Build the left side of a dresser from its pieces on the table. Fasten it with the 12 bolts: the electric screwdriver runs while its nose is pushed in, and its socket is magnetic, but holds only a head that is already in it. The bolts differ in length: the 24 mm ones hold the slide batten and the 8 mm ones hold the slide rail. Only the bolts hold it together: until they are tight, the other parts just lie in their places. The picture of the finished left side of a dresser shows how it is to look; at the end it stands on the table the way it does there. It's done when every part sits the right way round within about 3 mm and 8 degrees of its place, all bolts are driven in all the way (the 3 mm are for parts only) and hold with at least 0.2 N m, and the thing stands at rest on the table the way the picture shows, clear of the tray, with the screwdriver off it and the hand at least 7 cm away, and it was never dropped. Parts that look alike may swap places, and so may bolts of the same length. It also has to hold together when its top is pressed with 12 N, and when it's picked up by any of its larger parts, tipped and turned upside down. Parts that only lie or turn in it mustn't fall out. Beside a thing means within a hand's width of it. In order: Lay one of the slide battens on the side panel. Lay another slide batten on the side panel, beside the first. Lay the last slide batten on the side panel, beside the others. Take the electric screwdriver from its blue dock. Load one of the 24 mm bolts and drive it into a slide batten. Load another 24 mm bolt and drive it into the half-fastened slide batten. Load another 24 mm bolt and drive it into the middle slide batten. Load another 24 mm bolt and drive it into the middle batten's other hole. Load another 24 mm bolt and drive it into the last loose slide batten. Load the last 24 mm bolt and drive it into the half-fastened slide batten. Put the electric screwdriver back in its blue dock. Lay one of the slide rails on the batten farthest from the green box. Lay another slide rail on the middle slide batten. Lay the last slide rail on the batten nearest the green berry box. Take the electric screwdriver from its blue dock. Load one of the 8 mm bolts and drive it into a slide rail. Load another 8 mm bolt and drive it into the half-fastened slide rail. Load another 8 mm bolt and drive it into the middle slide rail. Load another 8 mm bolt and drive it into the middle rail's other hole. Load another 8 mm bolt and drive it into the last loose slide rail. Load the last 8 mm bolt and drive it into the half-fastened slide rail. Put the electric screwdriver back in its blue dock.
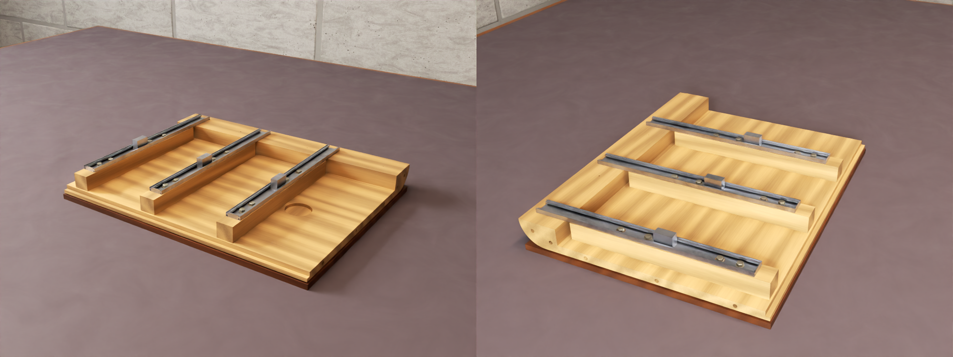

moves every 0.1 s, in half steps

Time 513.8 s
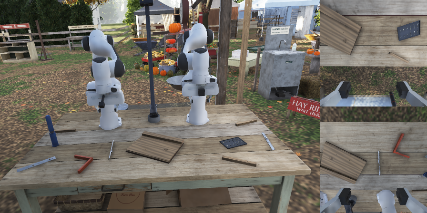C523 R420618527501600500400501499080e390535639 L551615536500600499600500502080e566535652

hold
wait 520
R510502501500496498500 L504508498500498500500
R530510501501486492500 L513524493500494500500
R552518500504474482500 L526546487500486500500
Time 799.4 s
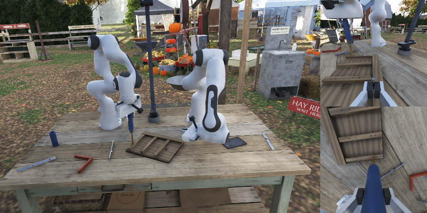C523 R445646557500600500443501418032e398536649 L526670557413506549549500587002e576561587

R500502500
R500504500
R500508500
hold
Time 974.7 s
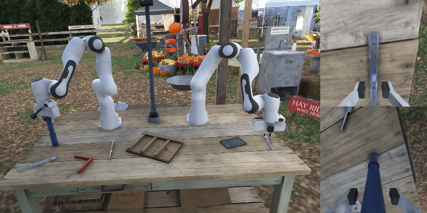C523 R303653578501600499409501541056e379536640 L671695567501600499599499488028e620558625

L500528500
R500498500 L498524500
R500490502 L498514500
R500476502 L498508500
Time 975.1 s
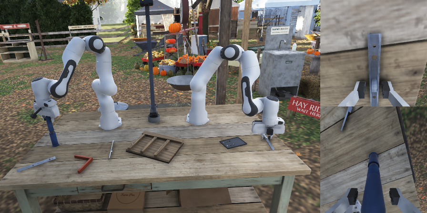C523 R303651578501600499409501541056e380536640 L671699567501600499599499488028e622561623

R500454500 L502502500
R502436496500500500480 L500504500500500500482
R506438479500502500500
R511454455502506500500
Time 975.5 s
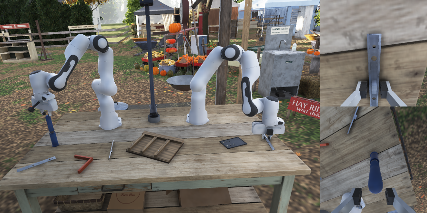C523 R304639575500600499409501542036e385535646 L671700567501600499599499488016e622561623

R514494433502512500500
R515532421502516502500 L500500500
R519560424504522502500
R520566426504524504500 L500500500500500500493
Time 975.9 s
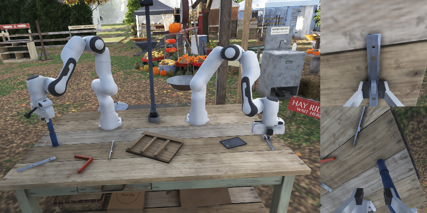C523 R307644562499600501415499552036e380536637 L671700567501600499599499488016e622561623

R522574432502526502500
R525580436500526502500
R527582443496526500500
R528582447494526497500
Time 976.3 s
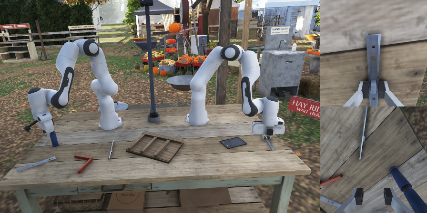C523 R312660548498600502427497568036e371540623 L671700567501600499599499488016e622561623

R527586453494526497500e456532441
R529588457496524498500
R526584465496518498500
R521576470498514500500
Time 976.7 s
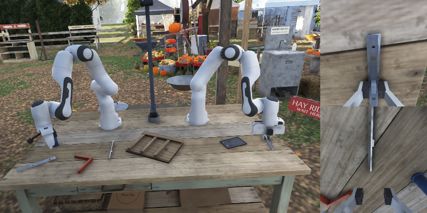C523 R318678539500600500440500580036e362547610 L671700567501600499599499488016e622561623

R512562483498508500500
R507546493
R502524498
R502510500
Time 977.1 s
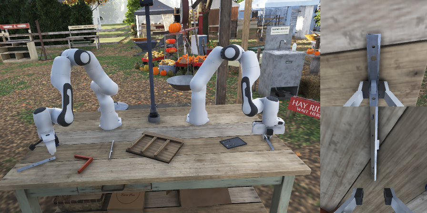C523 R320688536501600499443501582036e359552603 L671700567501600499599499488016e622561623

hold
R500500502500502500500
hold
R500500500500500500500
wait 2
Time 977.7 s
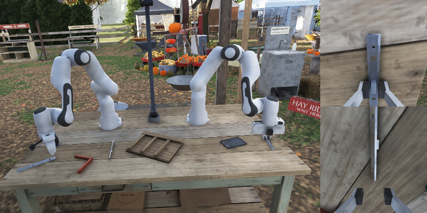C523 R320688536501600499443501582036e359552603 L671700567501600499599499488016e622561623

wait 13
L500492500
L500478500
L488460497500508500500
L463446492500520500500
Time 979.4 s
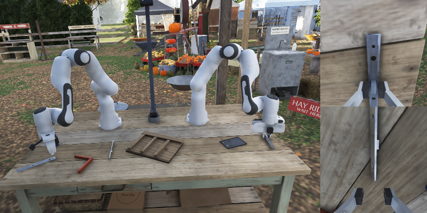C523 R319688536501600499443501582036e359552603 L670696567501600499599499486016e620558624

L435442485500530500500
R500500500 L416450480500536500500
L404460477500542498500
L398466474500546496500
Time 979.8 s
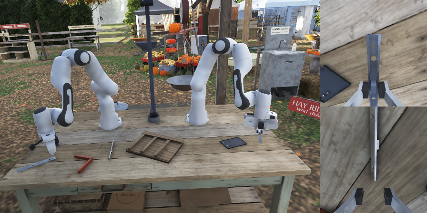C523 R319688536501600499443501582036e359552603 L656686564501600499594498465016e608549627

L398470474498550496500
L398472474498554496500
L398472474499558494500
L396472476499560492500
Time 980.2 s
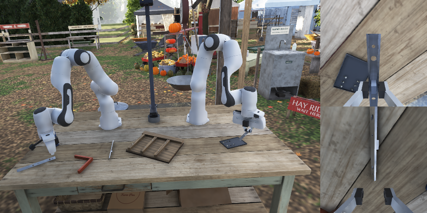C523 R319688536501600499443501582036e359552603 L632678558506600496569493428016e594542627

L398474476499562492500
L400476477501562492500
L400478479501564490500
L400482481501564490500
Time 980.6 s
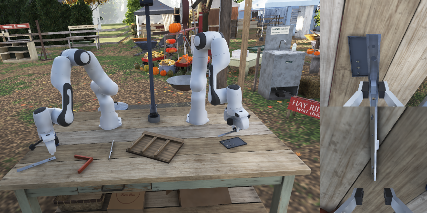C523 R319688536501600499443501582036e359552603 L610673553511599492528490405016e578538627

L401484483503564490500
L401486487507562491500
L401488489507562491500e436498513
L401492489507564493500
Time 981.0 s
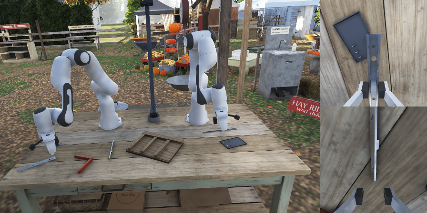C523 R319688536501600499443501582036e359552603 L588670550514599490480493402016e564537630

L401494489509564495500
L400496491510562497500
L400498493512562499500
L400500493512564501500
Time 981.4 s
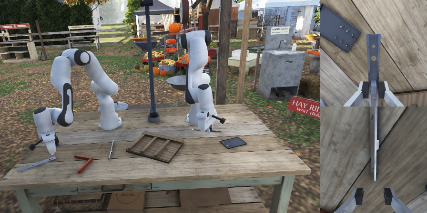C523 R319688536501600499443501582036e359552603 L567669548513599491437501422016e558537632

L398504494512564503500
L394504496511562505500
L392506498511562505500
L391508500509562505500
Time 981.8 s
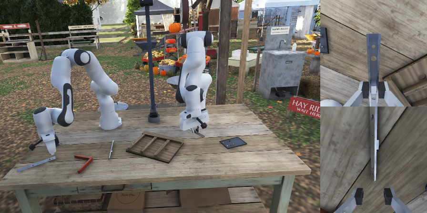C523 R319688536500600499443501582036e359552603 L544670547508600495409505460016e560537629

L391514502509560505500e538512448
L391516500507558507500
L391514500507554507500
L389514504505552507500
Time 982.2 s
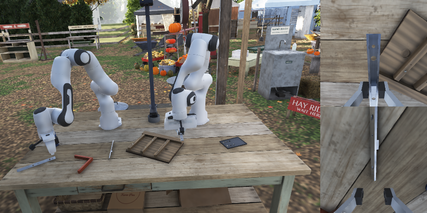C523 R319688536500600499443501582036e359552603 L521673548503600499400503503016e568541616

L389514504504548504500
L391514504502544504500
L397516502502538502500
L407520502500532502500
